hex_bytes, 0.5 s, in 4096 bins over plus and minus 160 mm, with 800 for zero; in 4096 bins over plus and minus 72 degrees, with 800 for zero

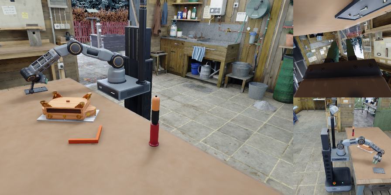R -745 465 1374, 3 52 86, -100 -5 6, 23. Base. Camera 549, 1 39 92, 100 -3 0

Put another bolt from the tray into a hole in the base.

8E19509FE8327DF7CBC04800800800
